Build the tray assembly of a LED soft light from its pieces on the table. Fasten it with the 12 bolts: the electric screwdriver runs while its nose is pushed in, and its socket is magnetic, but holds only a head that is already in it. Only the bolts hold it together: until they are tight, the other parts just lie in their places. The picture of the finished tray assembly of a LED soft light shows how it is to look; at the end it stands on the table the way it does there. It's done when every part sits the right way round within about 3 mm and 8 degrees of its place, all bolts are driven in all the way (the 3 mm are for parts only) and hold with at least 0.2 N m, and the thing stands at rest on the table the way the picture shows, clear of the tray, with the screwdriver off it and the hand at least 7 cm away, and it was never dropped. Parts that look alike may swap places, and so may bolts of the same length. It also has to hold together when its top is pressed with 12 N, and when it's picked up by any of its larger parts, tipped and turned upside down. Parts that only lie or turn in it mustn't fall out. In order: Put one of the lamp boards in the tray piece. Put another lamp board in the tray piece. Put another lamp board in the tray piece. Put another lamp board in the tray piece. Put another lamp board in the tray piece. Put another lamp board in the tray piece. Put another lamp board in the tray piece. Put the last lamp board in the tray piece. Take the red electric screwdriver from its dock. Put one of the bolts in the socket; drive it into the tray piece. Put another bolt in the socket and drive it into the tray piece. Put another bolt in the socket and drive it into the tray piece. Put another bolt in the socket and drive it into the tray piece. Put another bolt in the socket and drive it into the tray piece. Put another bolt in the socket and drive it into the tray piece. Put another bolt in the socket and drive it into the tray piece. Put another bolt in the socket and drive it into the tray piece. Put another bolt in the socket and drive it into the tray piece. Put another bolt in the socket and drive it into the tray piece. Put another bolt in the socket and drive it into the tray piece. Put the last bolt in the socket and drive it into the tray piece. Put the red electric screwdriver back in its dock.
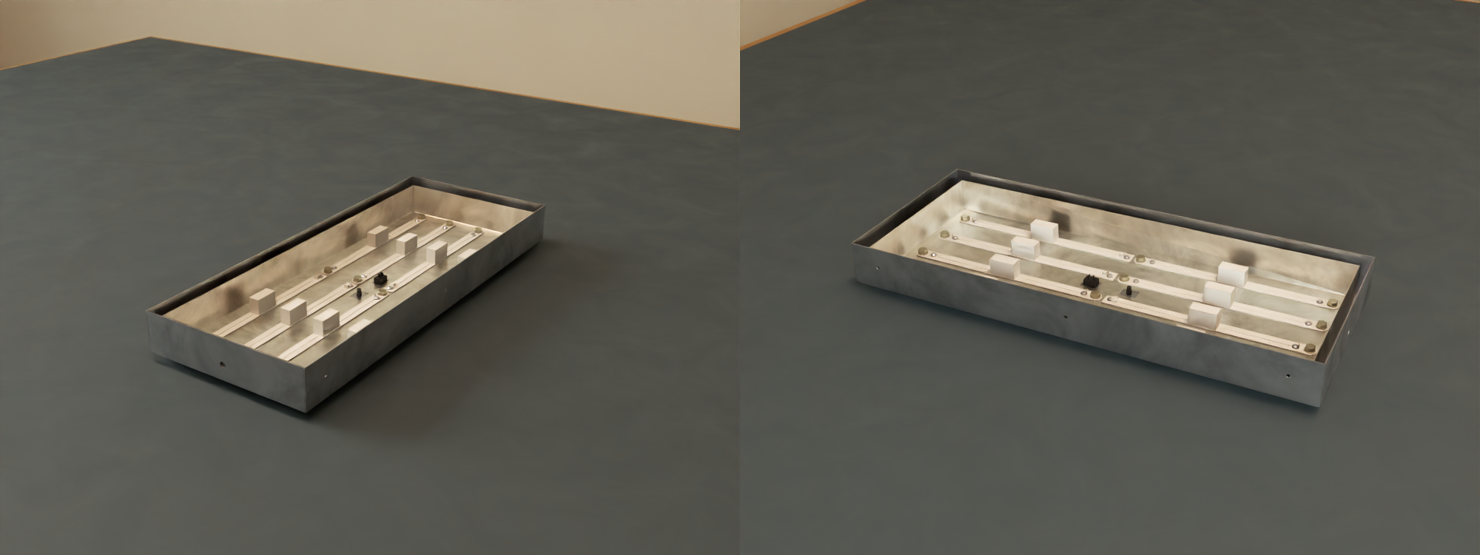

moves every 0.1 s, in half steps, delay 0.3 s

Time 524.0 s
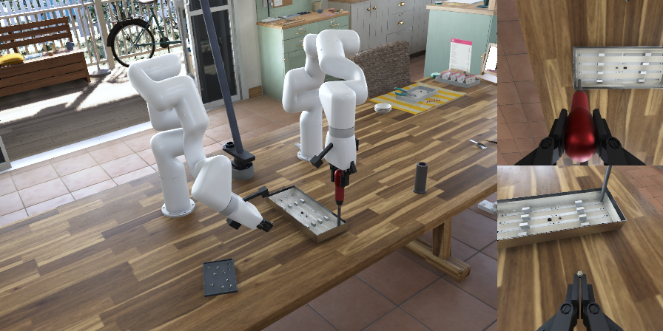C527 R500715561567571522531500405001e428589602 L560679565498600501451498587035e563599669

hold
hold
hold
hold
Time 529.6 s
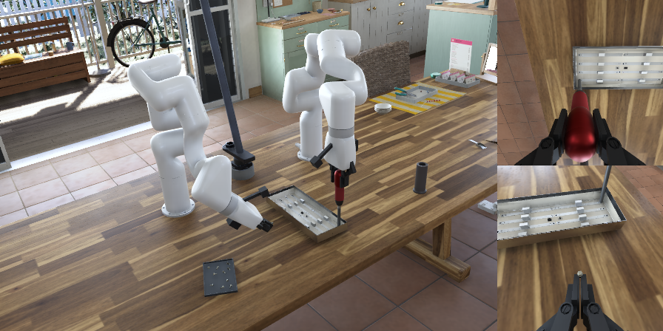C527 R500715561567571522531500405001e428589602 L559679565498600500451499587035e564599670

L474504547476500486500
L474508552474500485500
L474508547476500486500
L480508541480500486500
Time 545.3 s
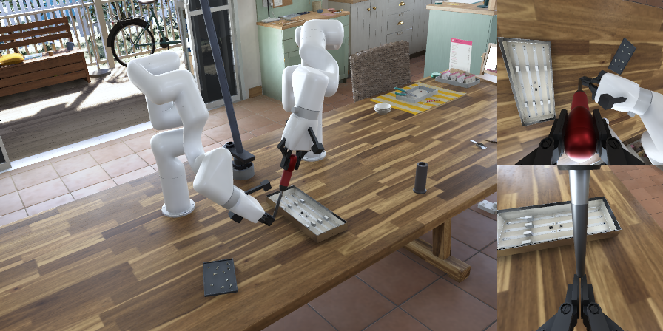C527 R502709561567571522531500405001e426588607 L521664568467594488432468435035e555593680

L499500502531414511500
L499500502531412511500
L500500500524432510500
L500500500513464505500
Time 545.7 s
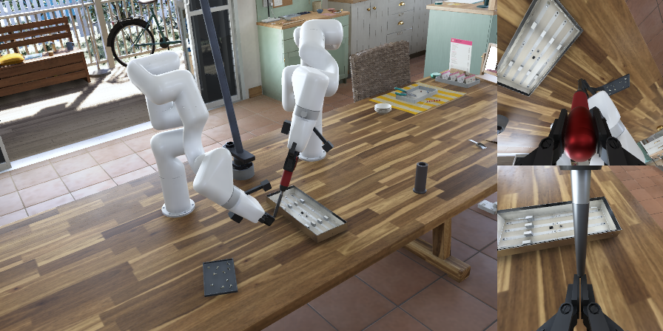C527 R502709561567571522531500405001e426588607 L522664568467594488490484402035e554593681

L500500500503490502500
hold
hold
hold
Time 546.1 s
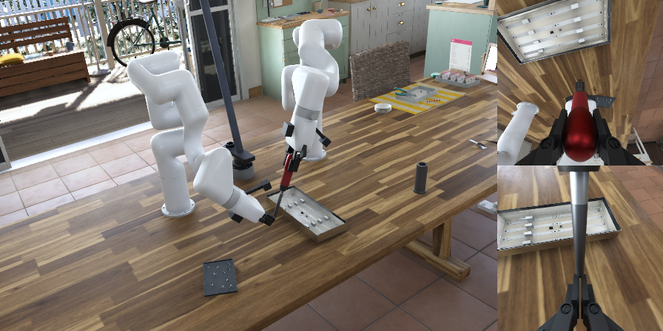C527 R502709561567571522531500405001e426588607 L522664568467594488530499405035e554592681

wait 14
L498500499500502500500
L498498499496512500500
L496498500490528497500
L496498500481554493500
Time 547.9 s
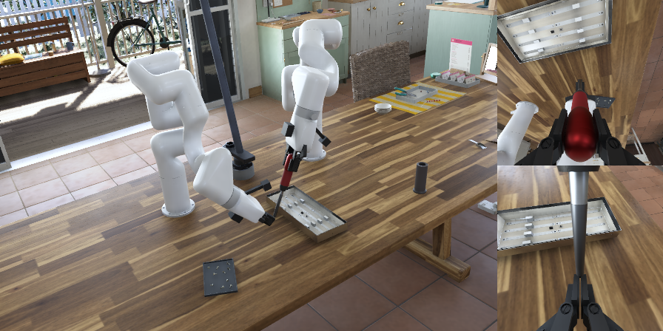C527 R502709561567571522531500405001e426588607 L522664568467594488530499405035e554593681

L497500498473576491500
L498500499470586491500
L498500499470588491500
L497498501468588490500
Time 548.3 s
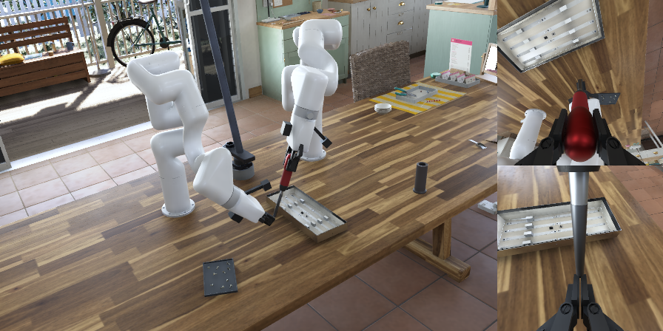C527 R502709561567571522531500405001e426588607 L521664568468594488500488401035e554593680

L498496499468588490500
L498498499468588490500
L498498499468588490500
L498500499470588491500
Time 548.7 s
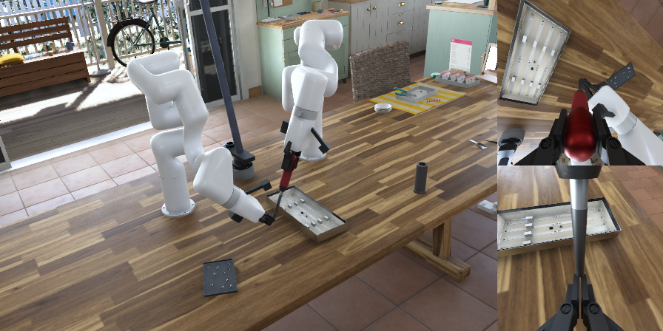C527 R502709561567571522531500405001e426588607 L521664568468594488439470427035e555593680

L497500501472582492500
R502500501 L497500501481552496500
hold
hold
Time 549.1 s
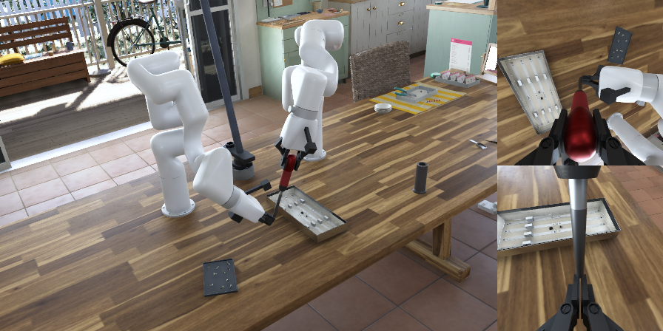C527 R502709561567571522531500405001e426588607 L521664568468594489407467487035e556593680

hold
hold
hold
hold
hold
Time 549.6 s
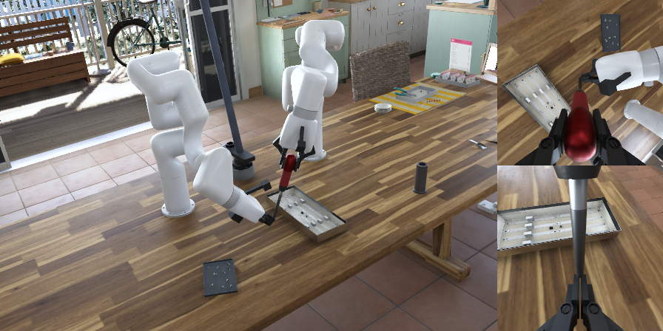C527 R502709561567571522531500405001e426588607 L521664568468594488405468503035e556593680

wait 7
R502500501501500498514
R502500501501500498503
hold
R497496498
R493492496
R486490489502504504500
R478488482507508511500
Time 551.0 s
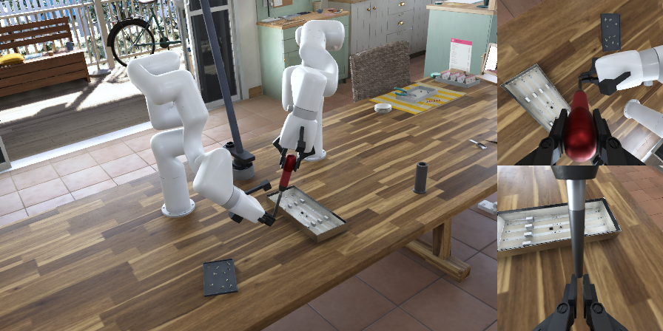C527 R502709561567570522531500405008e426588607 L520664568468594489405468503035e556593680

R469488470513516517500 L503498502
R464492459518524525500 L504490500
R458498449523532532500 L511486504498506496500
R458504442526538539500 L518486513497514493500
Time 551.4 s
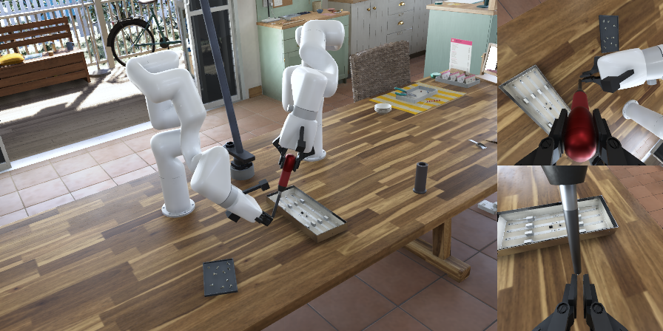C527 R498707558564573522527505404008e424588610 L520665568467594488406467503035e556593680

R457508439524544542500 L524484526495522490500
R460508439521546543500 L528486538495530485500
R460508439519548542500 L529494548497532482500
R459508440516550543500 L533498557498532480500
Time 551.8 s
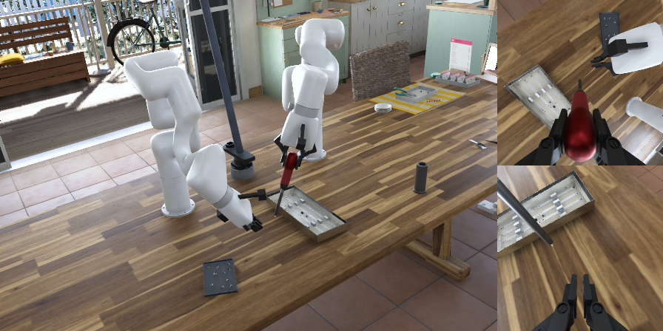C527 R490707549552583521503523403008e424588608 L522662570469594489405470508035e556592682

R459508440512550542500 L537500559499536478500
R460510443510550541500 L538500558499542478500
R460510443506552541500 L539504551501552479500
R462508442502552539500 L541504541501560482500
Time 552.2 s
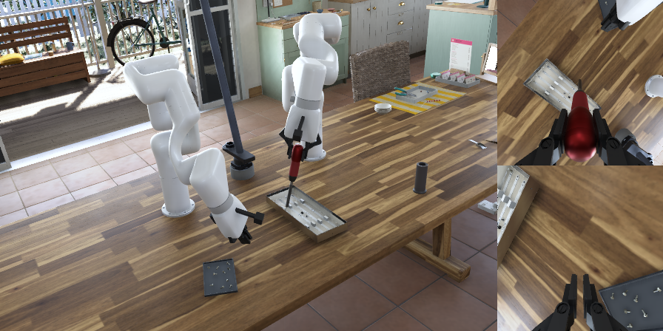C527 R481709536532593519460531413008e425589601 L529661580479597492407483531035e555589690

R466512447502546536500 L540510531502560485500
R468520455500540531500 L534520521504556489500
R476524469497530524500 L524532510504544493500
R484522481497520517500 L514544504502528497500
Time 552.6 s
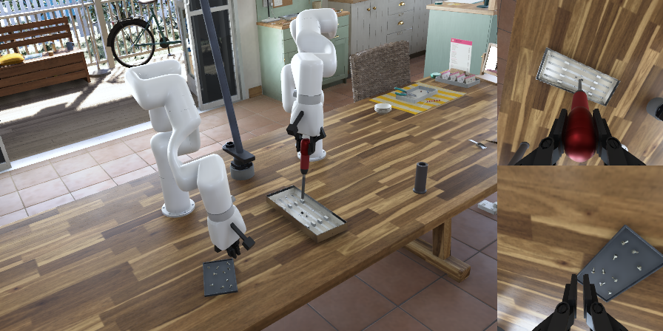C527 R473711523509598516423517438008e428592593 L537662591492600497424496565035e553588698

R495518490498510508500e517508491 L506544501501514498500
R495514497 L500538500
R499510502499502502500 L498526499
L497518501
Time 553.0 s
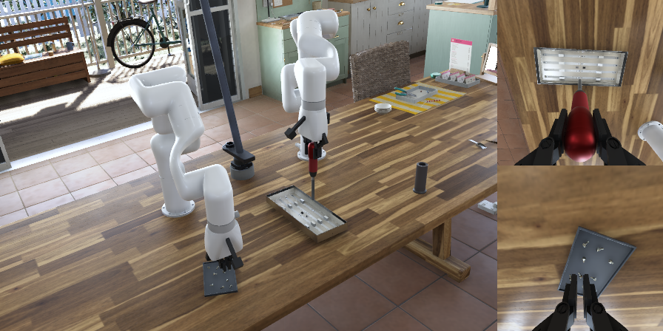C527 R467715515494599514409500459008e433596586 L543670594498600501450498587035e554588697

R501500503500500500500
L500500500
hold
hold
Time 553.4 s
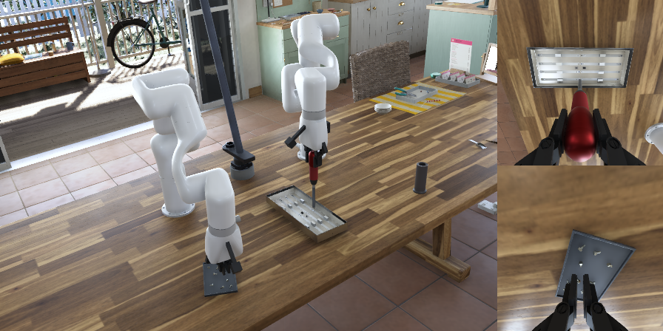C527 R466717515493599514408499460008e433597586 L543676594498600501450498587035e554588696

R500500500
L500498500
hold
L500498500500502500500
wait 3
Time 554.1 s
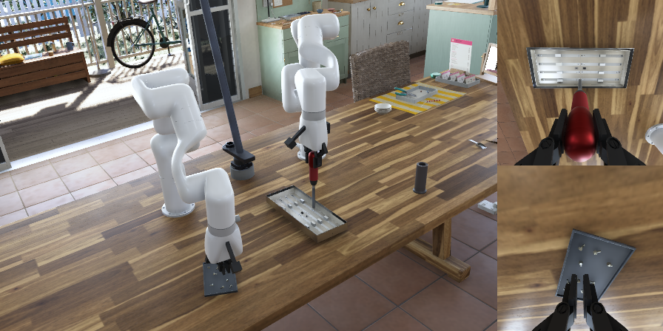C527 R466717515493599514408500460008e433597586 L543676594498600501450498587035e554588696

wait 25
R500504500
R497510501500498500500 L502500501
R498518503 L503502499
R498524503500498500500 L503502499
R501524503 L503502499
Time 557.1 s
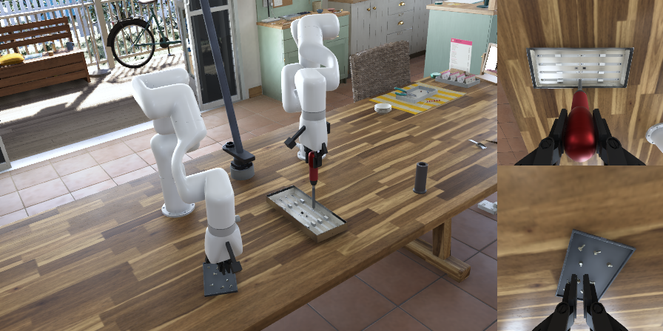C527 R466717515494599514408500460008e433597586 L543676594498600501451498587035e554588696

R499518502500498500500 L500502500
R498510499 L500502500
R498508499 L500502500
R497506501 L500504500
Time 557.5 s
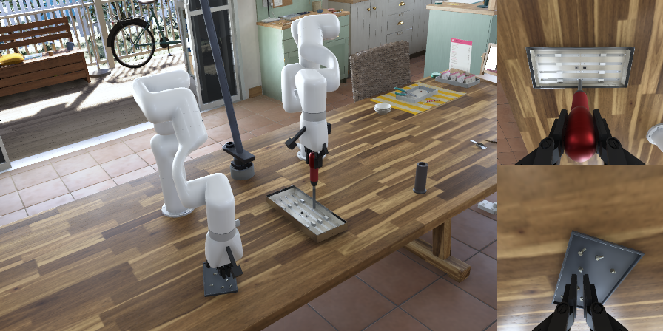C527 R466722516493599514409500459008e434598583 L543677594498600501451498587035e554588696

L500504500
R499504502 L500506500
L500502500
L500502500
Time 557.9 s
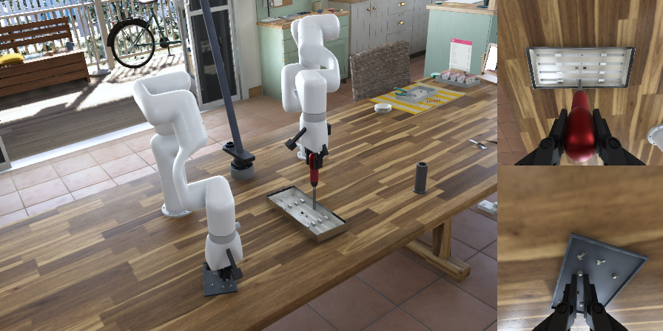C527 R466724516493599514409500458008e435598583 L543677593498600501451498587035e554588696

L500500500
hold
hold
hold
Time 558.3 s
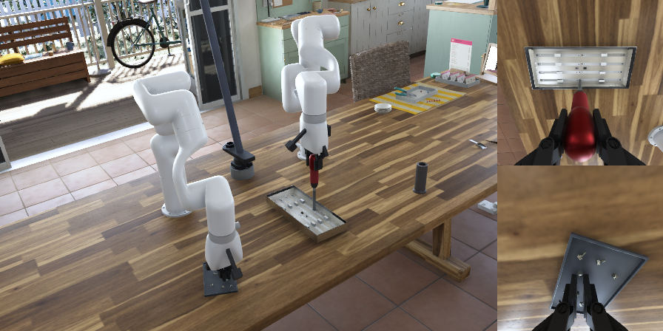C527 R466724516493599514409500458008e434598583 L543678593498600501451498587035e554588696

hold
hold
hold
hold
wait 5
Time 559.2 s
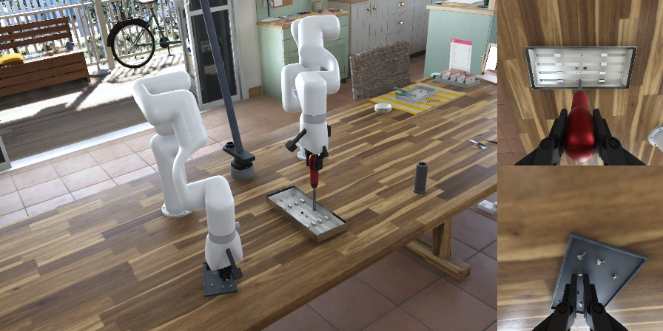C527 R466724516493599514409500458008e434598583 L543678593498600501451498587035e554588696

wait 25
R499504502502500501495
L500502500
R499500502
R498494499500500500500 L499502497
R502486501499498497500 L501502498
R507478504500494496500 L501502503
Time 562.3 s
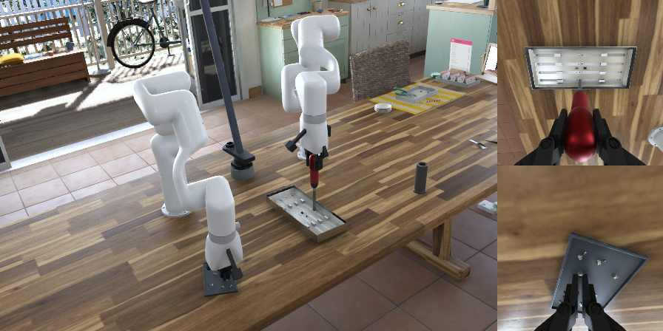C527 R466724516493599514409500458002e435598583 L543678593498600501451498587035e554588696

R512472514501488491500 L501502505
R517468526502480485500 L500502507
R520470540502470478500
R528476554499462471500 L496502502
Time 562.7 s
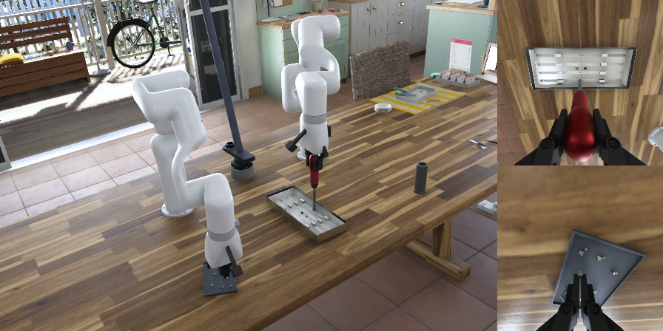C527 R466721516494599514410501456002e434597585 L543678593498600501451498587035e554588695

R533480562496458467500 L495502497
R535484563495458466500 L495502497
R534486565494458464500 L497502498
R536490564491456464500 L500502500
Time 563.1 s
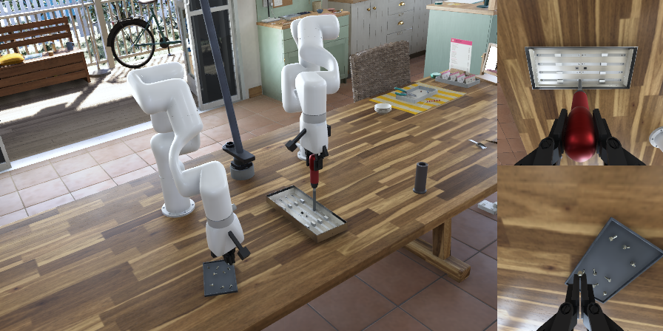C527 R471715525507599515423515438001e429593593 L543679594498600500451499587035e554588696

R538492560489454463500 L502502501
R540498554488454462500 L503502502
R542504551486454461500 L503502502
R548510552483452459500
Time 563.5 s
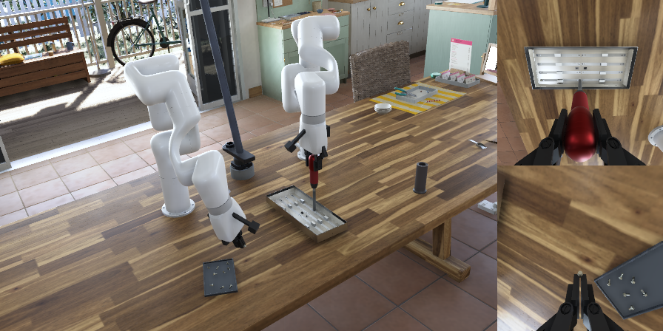C527 R480712540530594515457528414001e425588605 L543679593499600501451499587035e554588695

R550512549481454458500 L499502502
R546514544480458460500 L497502501
R542510539478462463500
R534510537479470469500 L497502501
